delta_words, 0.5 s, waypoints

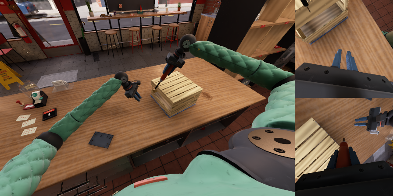R 130 400 617, -42 91 2, -90 -42 -9, 30. L -63 583 547, 49 87 -4, -31 14 -94, 17. Base. Head -21 46. Camera 1522, 0 72 69, 100 0 0

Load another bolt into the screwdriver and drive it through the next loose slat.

R left 23 up 13 away 30 tipaway 2 ccw 10 tipright 24 close 10 L left 87 down 47 near 81 tipaway 13 cw 29 tipleft 10 close 7 B500500499
